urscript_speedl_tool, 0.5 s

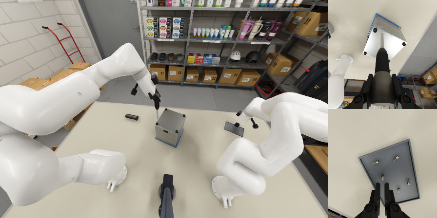R 624 761 538, -4 100 4, -79 -1 -62, 8. L -41 397 467, 42 91 1, -3 0 100, 34. Camera 1568, 0 73 68, 100 0 0

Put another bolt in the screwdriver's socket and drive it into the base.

speedl(in_tool([0.001, 0.001, 0.032, 0.00, 0.00, -0.04]), a=5) # right
rq_move(229) # right
speedl(in_tool([0.010, 0.002, 0.022, 0.00, 0.00, 0.00]), a=5) # left
rq_move(198) # left
